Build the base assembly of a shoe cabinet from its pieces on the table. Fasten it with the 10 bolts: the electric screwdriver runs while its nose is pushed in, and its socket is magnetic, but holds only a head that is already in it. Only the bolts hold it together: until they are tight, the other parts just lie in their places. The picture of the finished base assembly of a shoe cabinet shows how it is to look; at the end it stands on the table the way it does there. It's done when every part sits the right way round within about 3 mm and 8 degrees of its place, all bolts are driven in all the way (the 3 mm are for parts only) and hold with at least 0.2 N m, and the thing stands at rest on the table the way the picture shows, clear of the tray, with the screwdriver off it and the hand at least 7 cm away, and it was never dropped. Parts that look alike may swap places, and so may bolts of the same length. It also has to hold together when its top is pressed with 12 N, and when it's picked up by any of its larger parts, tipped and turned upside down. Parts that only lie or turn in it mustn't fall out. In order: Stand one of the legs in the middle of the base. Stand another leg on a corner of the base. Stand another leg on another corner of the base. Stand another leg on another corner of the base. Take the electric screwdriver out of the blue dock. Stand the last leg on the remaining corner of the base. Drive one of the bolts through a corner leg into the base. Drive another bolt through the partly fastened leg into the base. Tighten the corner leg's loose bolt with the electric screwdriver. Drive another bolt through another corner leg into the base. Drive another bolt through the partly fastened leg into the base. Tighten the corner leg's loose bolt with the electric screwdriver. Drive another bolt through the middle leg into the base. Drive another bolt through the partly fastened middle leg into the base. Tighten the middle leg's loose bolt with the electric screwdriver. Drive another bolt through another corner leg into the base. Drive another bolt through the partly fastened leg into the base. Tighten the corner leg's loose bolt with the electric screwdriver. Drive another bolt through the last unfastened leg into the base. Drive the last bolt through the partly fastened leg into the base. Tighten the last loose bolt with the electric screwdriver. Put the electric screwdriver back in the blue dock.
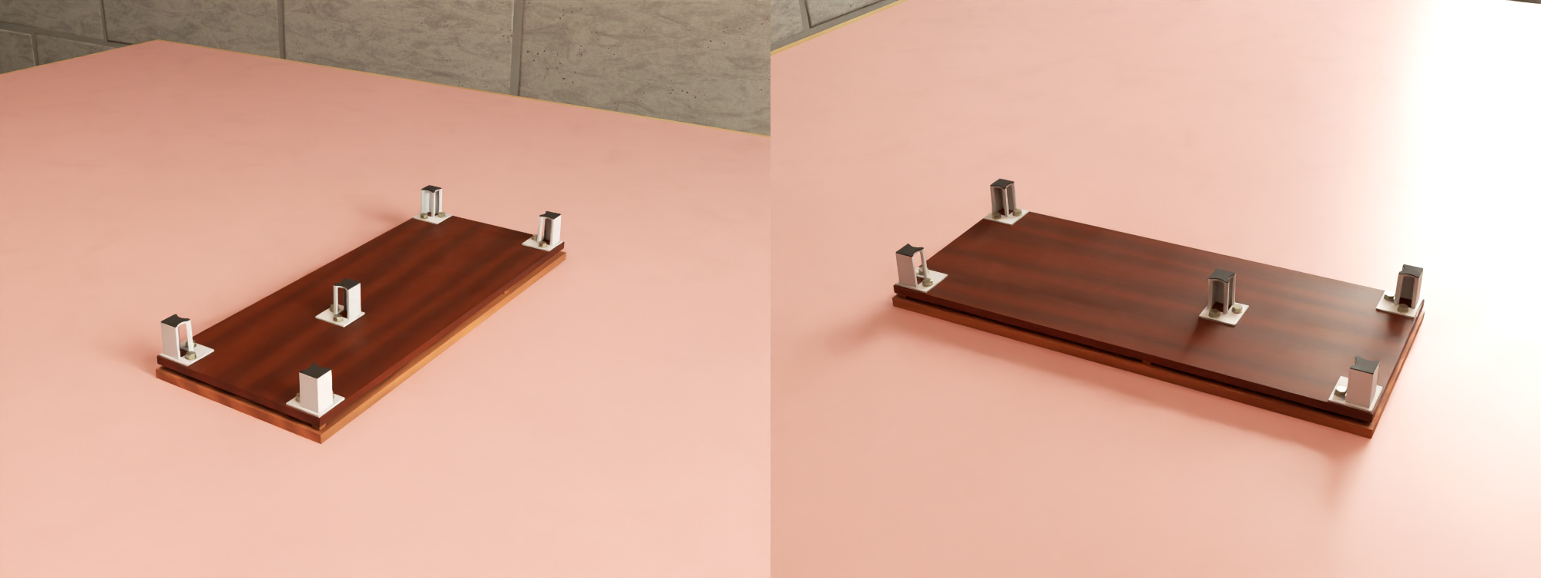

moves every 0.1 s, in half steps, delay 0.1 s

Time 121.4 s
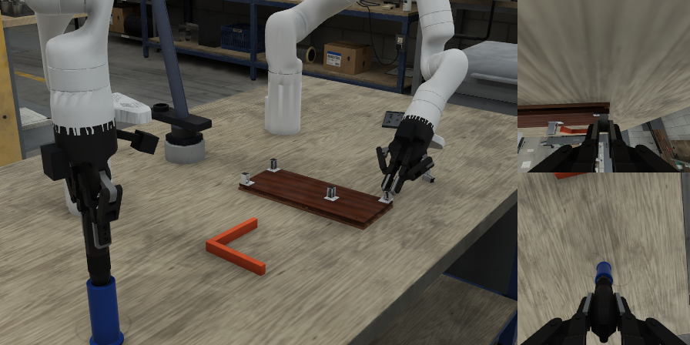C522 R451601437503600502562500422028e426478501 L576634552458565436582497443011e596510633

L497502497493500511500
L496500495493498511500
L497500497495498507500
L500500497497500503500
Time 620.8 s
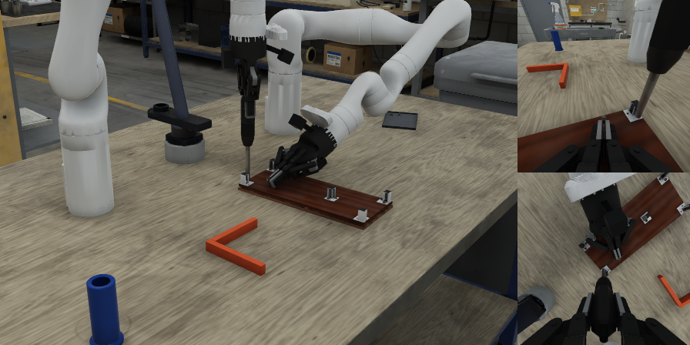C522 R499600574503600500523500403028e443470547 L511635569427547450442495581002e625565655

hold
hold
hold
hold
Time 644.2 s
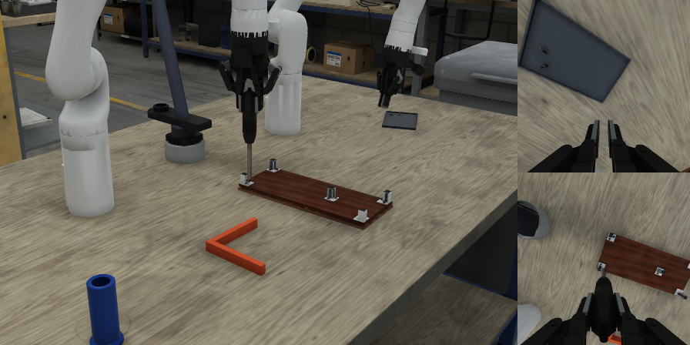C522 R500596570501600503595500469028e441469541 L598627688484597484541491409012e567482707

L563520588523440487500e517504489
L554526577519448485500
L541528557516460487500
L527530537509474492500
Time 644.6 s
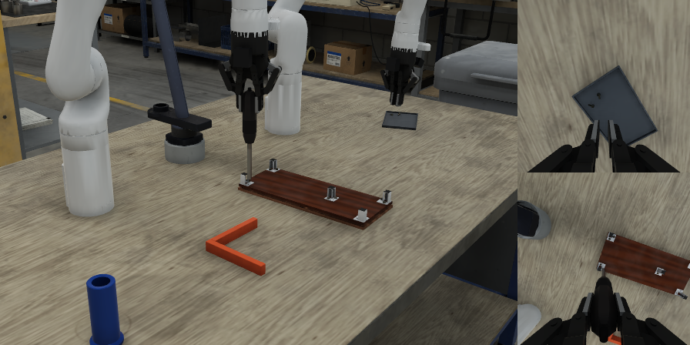C522 R500596570501600503595500469028e441469541 L611631707499600494575497434012e572484706

L515526519506486495500
L505520506
hold
L499504498
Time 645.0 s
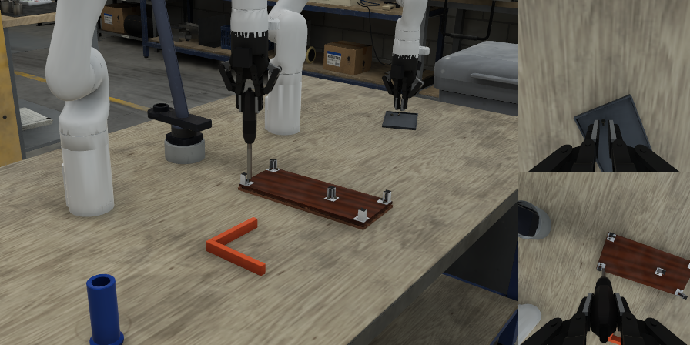C522 R500596570501600503595500469028e442469541 L614636711502600498581497441012e575486706

hold
hold
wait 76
R498500501 L500502500
R496504501 L500506500
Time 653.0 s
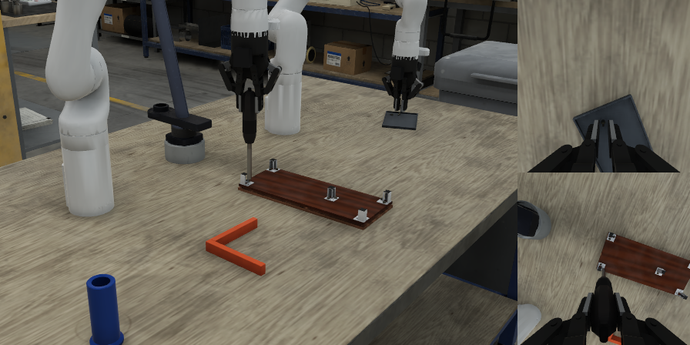C522 R500596570501600503595500469028e442469541 L614636711502600498580497441012e575486706

L497510500
R498502501 L497512500
L500510500
R500502500 L500510500
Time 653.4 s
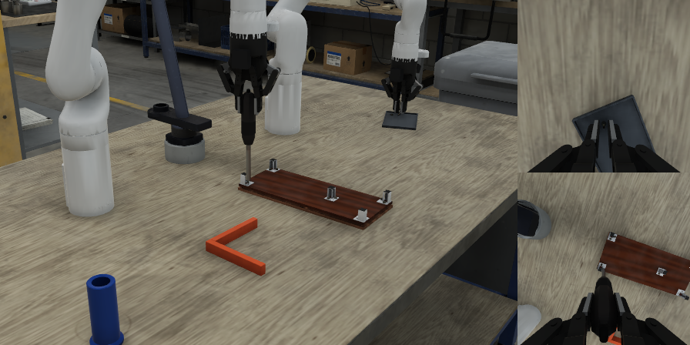C522 R500597570501600503595500469028e442469541 L614638711502600498580498441012e577487706

L500510500
L500508500
R500500500 L500504500
hold
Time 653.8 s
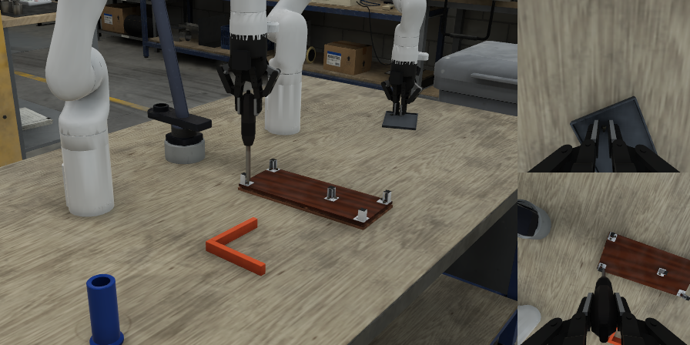C522 R500598570501600503595500469028e442470541 L614640711502600498580498441012e578488706

R500502500
hold
R500502500
hold
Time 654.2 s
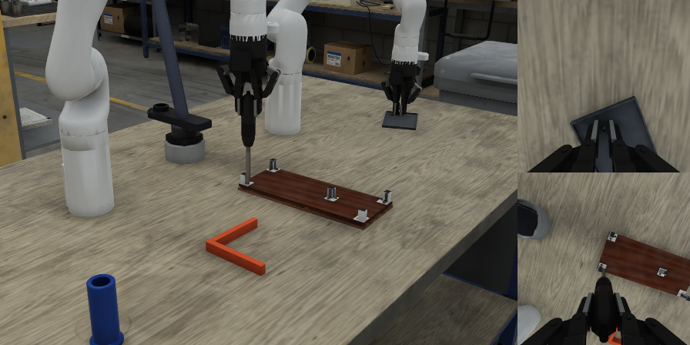C522 R500598570501600503595500469028e443470541 L614640711502600498580498441012e578488706

hold
hold
hold
Le512502477
hold
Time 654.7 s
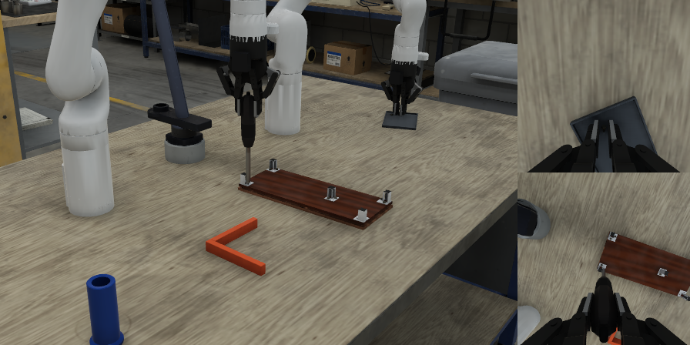C522 R500599570501600503595500469028e443470541 L614640711502600498580497441012e579488705

hold
L500504500500500500494
L500504500500500500494
L500504500500500500494
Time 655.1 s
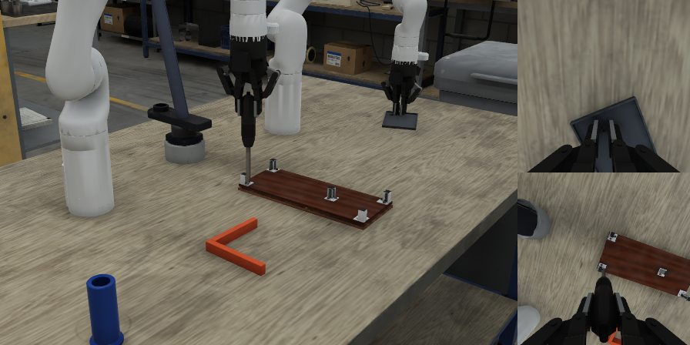C522 R500599570501600503595500469028e443470541 L614640711502600498580497441011e579488703

L500504500500500500495
L500504500
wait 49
L500502497
L504498492
L507498487
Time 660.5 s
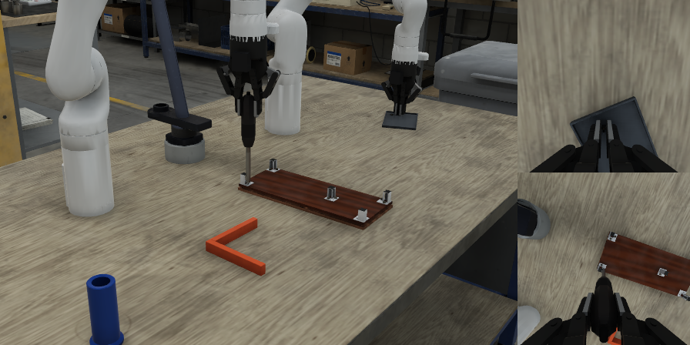C522 R500599570501600503595500469028e443470541 L614640710502600498580498441006e579488703

L508498488
L507500492500500500505
hold
hold
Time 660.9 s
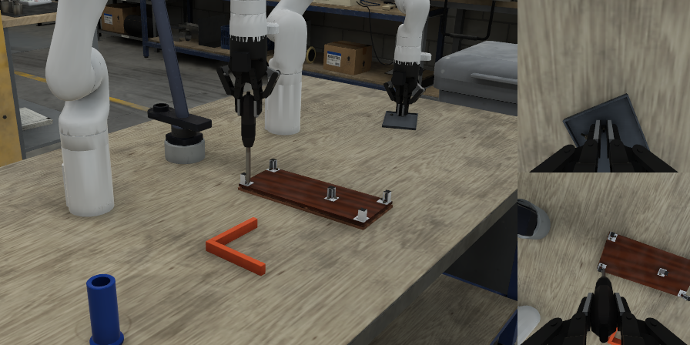C522 R500599570501600503595500469028e443470541 L615640708502600498580498441011e580488701

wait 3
L500498500
L499490498
L495484494498500501503
L489488486497500503503
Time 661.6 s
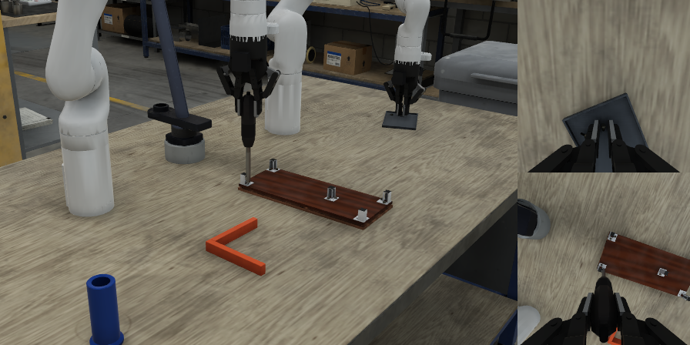C522 R500599570501600503595500469028e443470541 L615638708502600498580498441011e579487701

L487494484497500503503
L492498491498500501496
hold
hold
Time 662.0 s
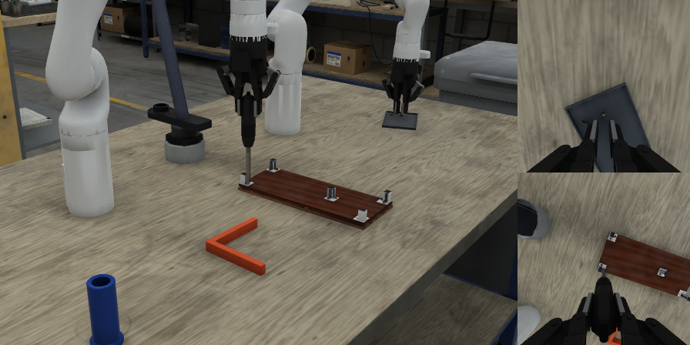C522 R500599570501600503595500469028e443470541 L613637705501600497580497441008e578486701

hold
hold
hold
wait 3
Le533500407
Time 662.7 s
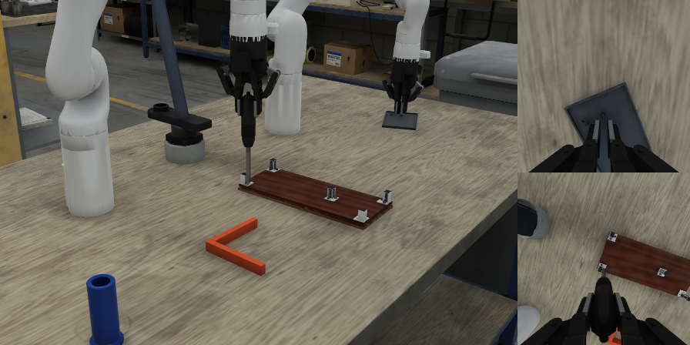C522 R500599570501600503595500469028e443470541 L613637705500600496580498441009e578486701

hold
hold
hold
hold
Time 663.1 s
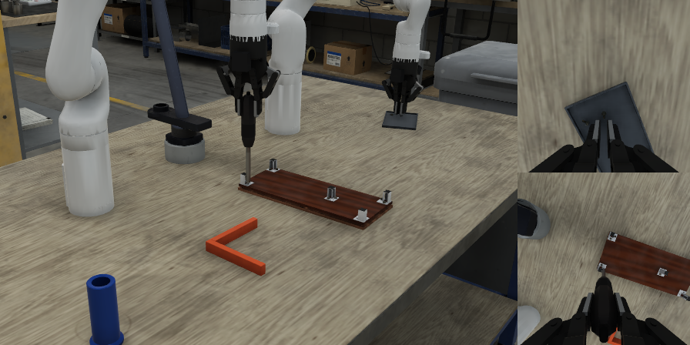C522 R500599570501600503595500469028e443470541 L613637705501600496580497441009e582486689

hold
R500498500
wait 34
L500502500
L500506500
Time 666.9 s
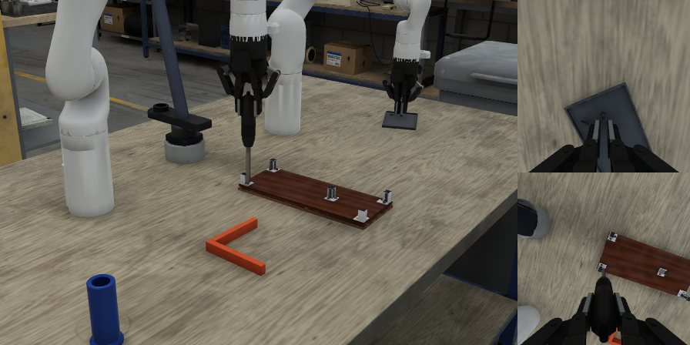C522 R500598570501600503595500469028e443470541 L613637705501600496580497440009e582486689

L498508501
L498508501
L500510500
L499510498
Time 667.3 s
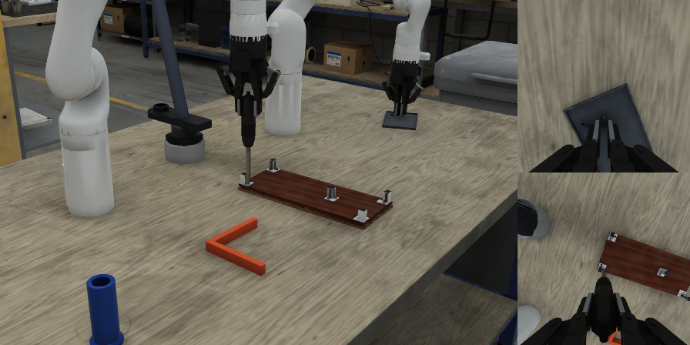C522 R500599570501600503595500469028e443470541 L613639706500600496580498440009e583487690

L500508500
L500506500500500500491
hold
hold
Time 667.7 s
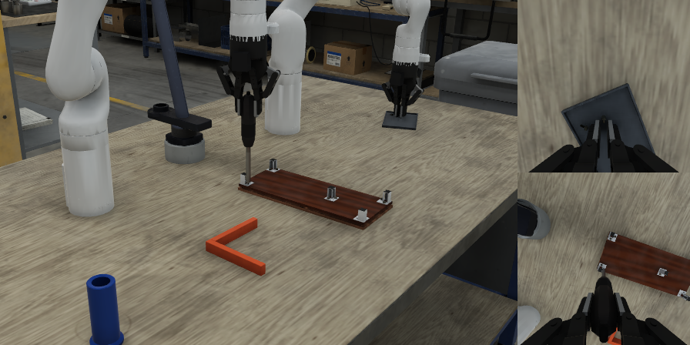C522 R500598570501600503595500469028e443470541 L613640706500600497580498441002e584488690

hold
hold
hold
hold
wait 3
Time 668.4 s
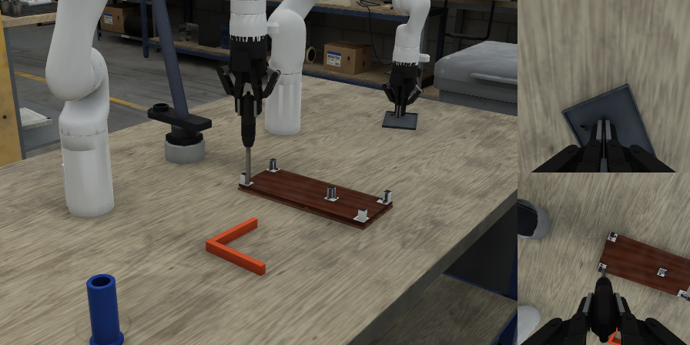C522 R500598570501600503595500469028e443470541 L613640706501600497580498441002e584488690

L502502499
L502498499
L502492499
L500484500
L500484500
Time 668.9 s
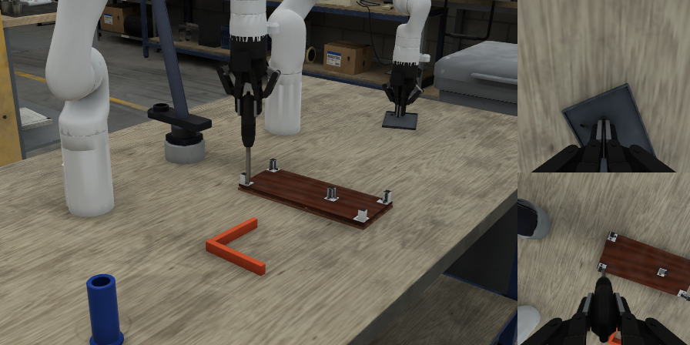C522 R500599570501600503595500469028e443470541 L613639705500600496580498441002e583487689

L500492500
hold
hold
hold
Le503500487
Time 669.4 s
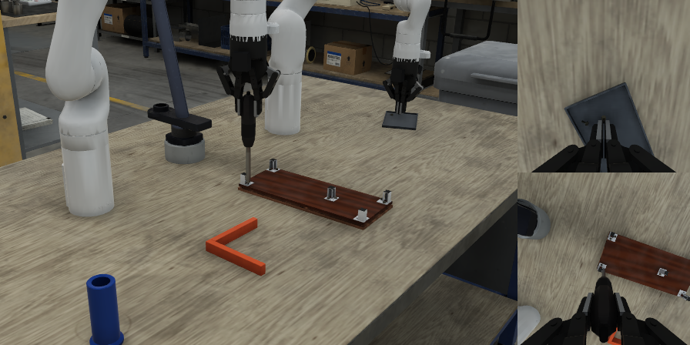C522 R500599570501600503595500469028e443470541 L613637705500600496580498440002e582486689

hold
hold
hold
hold
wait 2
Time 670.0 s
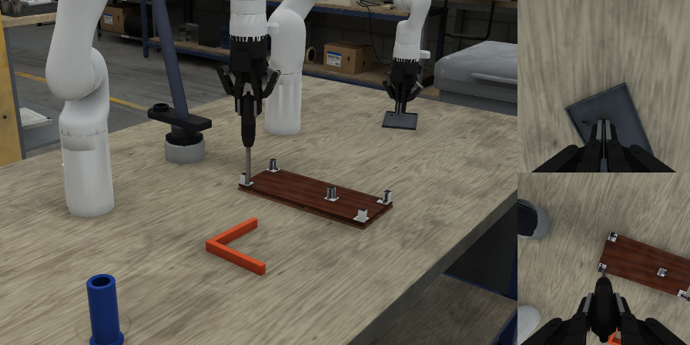C522 R500598570501600503595500469028e443470541 L613637705500600496580498440002e583486688

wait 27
L500498500
L497492497500502500500
L494486489498508501500
L481480474495518504500
L468476454492532506500
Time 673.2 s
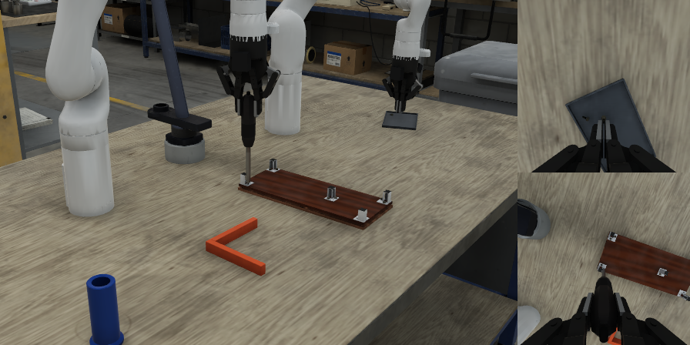C522 R500598570501600503595500469028e443470541 L611634703499600495576498435002e580484687

L456476436489546509500
L446480420485556510500
L438482414480562511500
L437484409479564509500
